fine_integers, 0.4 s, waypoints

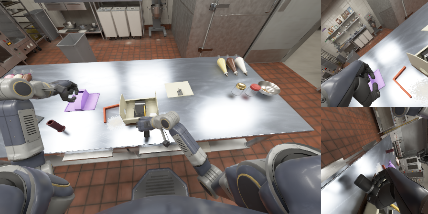R 402 62 79, 47 6 -88, -12 99 0, 29, tips 17 24 124, 21 69 126, 4 68 125, -12 67 122, -27 64 109. L 504 397 262, 14 0 -99, -99 0 -14, 3, tips 18 -34 106, 18 -60 108, 6 -44 74, -10 -40 66, -21 -39 60. Base. Camera 107 -4 673, 59 -5 -80, -7 -100 0
40237,6183,7881,-1572,26426,396,2948,1682,2411,12417,2118,6876,12561,410,6843,12512,-1245,6675,12172,-2720,6402,10945,50438,39748,26249,-21469,21510,-1501,344,1759,-3361,10611,1840,-6004,10770,636,-4406,7375,-1012,-3983,6604,-2137,-3908,5959,0,0,0

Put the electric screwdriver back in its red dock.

40207,6178,7953,-1572,26418,395,1485,1596,5410,11319,2005,5139,12037,483,5877,12198,-1240,6280,12076,-2713,6398,10947,50422,39748,26257,-21460,21502,-1484,323,1764,-3362,10612,1808,-5928,10765,631,-4418,7306,-1010,-4053,6518,-2116,-3913,5927,4,-11,0
